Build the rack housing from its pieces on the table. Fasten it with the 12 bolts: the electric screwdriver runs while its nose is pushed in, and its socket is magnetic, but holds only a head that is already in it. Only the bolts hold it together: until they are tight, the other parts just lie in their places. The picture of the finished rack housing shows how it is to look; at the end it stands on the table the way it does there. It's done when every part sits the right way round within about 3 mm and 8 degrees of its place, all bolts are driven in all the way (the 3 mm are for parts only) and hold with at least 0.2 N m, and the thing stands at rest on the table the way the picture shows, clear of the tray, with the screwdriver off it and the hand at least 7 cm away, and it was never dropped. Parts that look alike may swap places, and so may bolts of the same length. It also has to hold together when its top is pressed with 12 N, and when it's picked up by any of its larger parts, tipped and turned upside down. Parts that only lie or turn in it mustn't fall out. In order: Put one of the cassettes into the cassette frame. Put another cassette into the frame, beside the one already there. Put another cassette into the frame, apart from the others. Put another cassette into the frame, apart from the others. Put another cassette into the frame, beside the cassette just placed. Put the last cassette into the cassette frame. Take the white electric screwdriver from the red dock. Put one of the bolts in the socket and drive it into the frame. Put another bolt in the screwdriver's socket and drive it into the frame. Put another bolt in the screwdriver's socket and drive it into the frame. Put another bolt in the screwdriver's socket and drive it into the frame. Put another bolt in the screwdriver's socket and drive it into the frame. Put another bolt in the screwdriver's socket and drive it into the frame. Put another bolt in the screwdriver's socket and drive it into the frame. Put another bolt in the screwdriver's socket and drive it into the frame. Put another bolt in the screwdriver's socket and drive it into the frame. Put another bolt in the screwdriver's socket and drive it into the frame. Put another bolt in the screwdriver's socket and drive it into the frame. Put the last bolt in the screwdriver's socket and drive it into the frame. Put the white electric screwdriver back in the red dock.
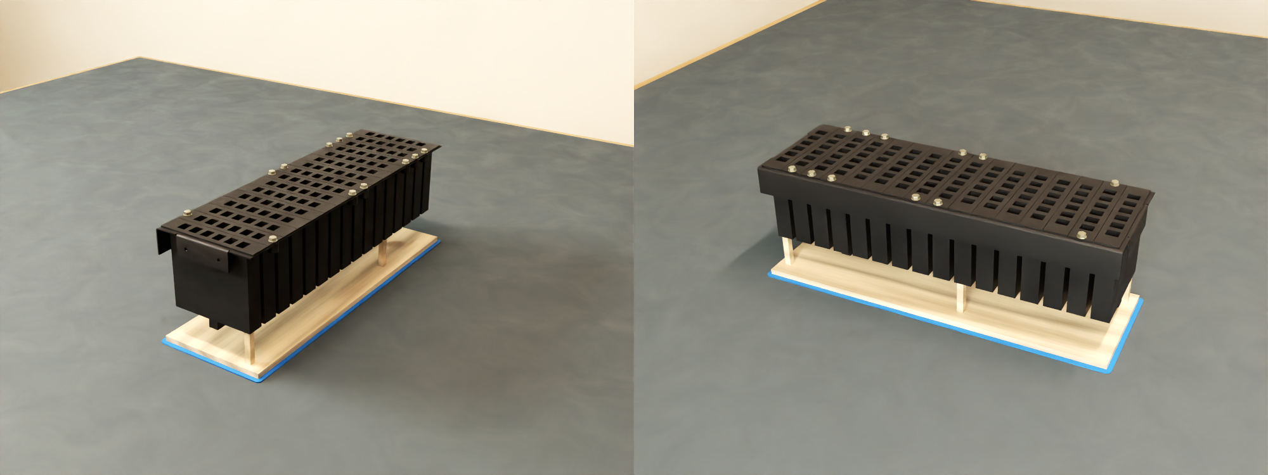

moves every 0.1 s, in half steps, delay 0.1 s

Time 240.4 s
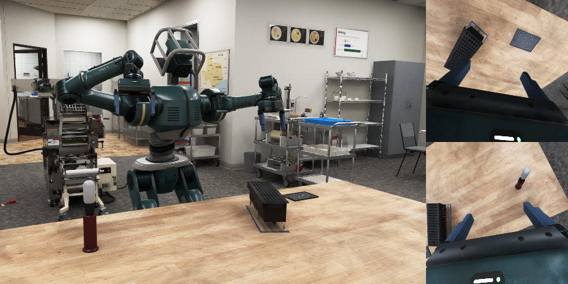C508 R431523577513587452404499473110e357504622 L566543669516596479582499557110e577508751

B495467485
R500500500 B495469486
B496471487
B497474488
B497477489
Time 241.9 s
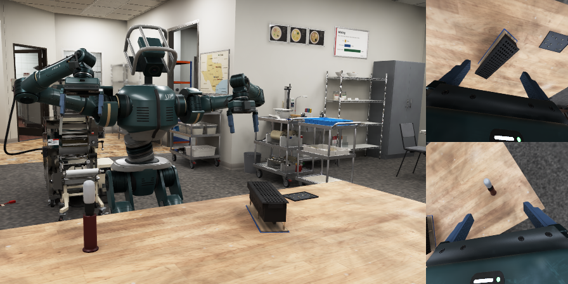C508 R391523567508587451402499482110e321504618 L534543645514596477587499549110e552508726

hold
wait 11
R500502498500500500460
R503510490504498501460
R509524479508494501460
R517542462514490504464
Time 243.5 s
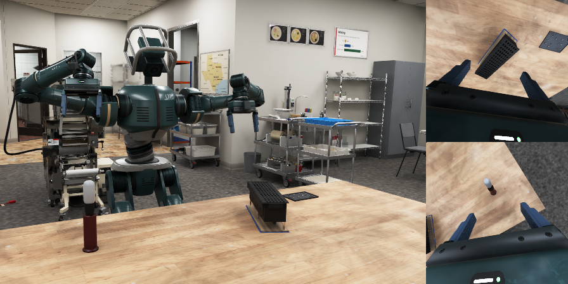C508 R391524565508588453402499481094e321504617 L534543645514596477587499549110e552508726

R523558447520486505500
R524566439524484505500
R522570436523484507500
R525572435523482509500
R527570433523482509500e572492455
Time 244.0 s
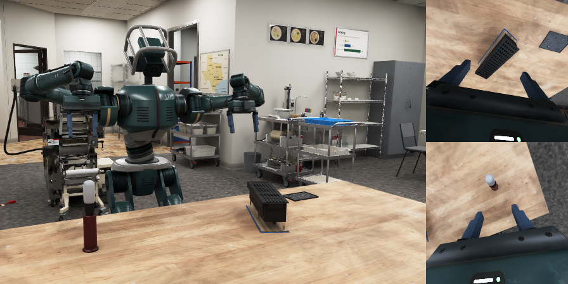C508 R397541550508596473405499468062e331502609 L534543645514596477587499549110e552508726

R525568435521484509500
R524566437519484509500
R522566438519484509500
R520560442519486509500
R515542460513490508500
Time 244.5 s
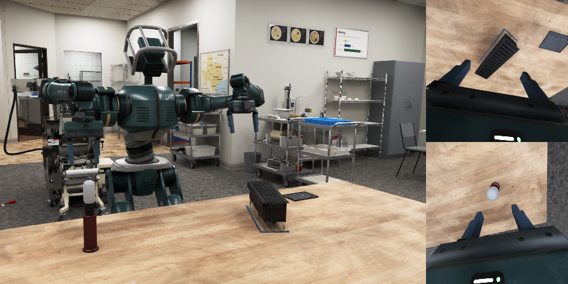C508 R404560533502600495412499453062e354504597 L534543645514596477587499549110e552508726

R511526477507492505500
R504510488
hold
hold
hold
hold
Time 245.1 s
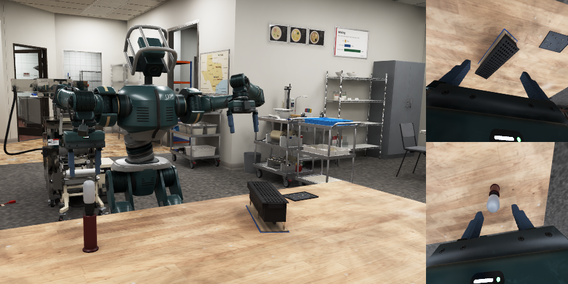C508 R406565528499600500414499449062e369508593 L534543645514596477587499549110e552508726

R500500500
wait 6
R502504500
R504510501
R508524501500500500492
R510538503
R508552503e500516498
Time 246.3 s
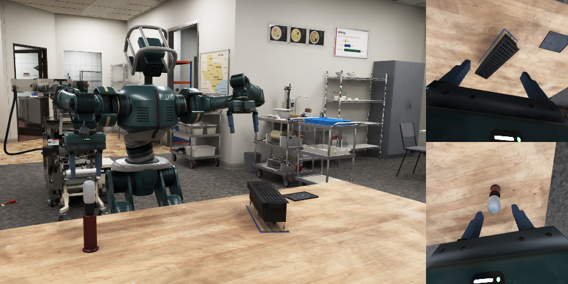C508 R407567528499600500414499449059e369510593 L534543645514596477587499549110e552508726

R506562503
R504564502500500500492
R502558500
R500544500
R500530500
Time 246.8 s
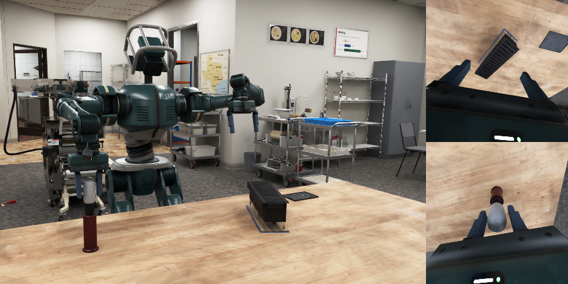C508 R408583529499600500414499449046e370516592 L534543645514596477587499549110e552508727

R500518500
R500510498
R500506500
hold
R500502500
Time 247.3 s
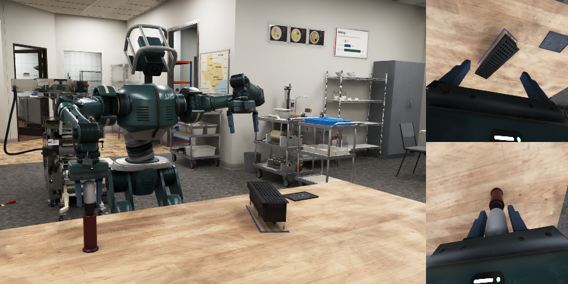C508 R408588529499600500414499449046e370519592 L534543645514596477587499549110e552508727

hold
R500500500500500500460
R500500500500500500460
R500498500500500500460
R500500500500500500465
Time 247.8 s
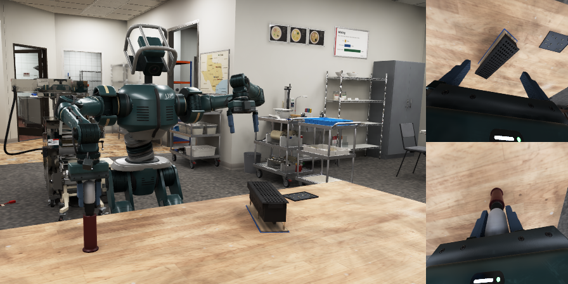C508 R408588529499600500414499449035e370519592 L534543645514596477587499549110e552508727

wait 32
R500494500
R500482500
R500460500
R502438500e498466502
R502426498
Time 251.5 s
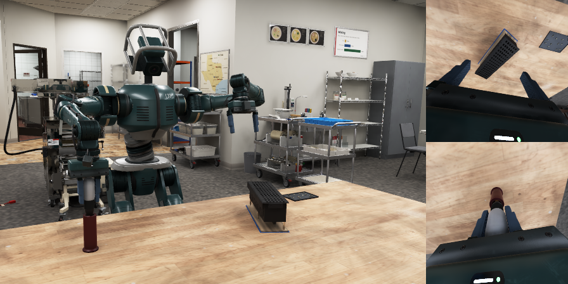C508 R408585529499600500414499449035e370517592 L534543645514596478587499549110e552508726

R500422500
R500424500
R500424502
R502422502
R500420500
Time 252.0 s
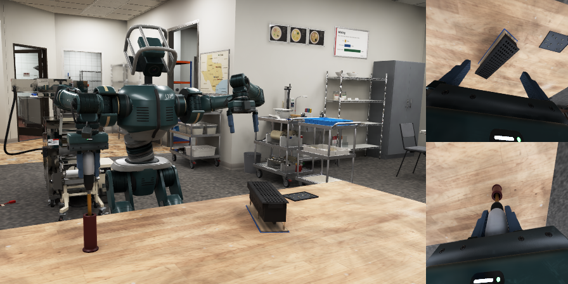C508 R408564529499600500414499449035e369508593 L534543645514596477587499549110e552508726

R500430500e513468506
R500450500
R500472500
R500488500
hold
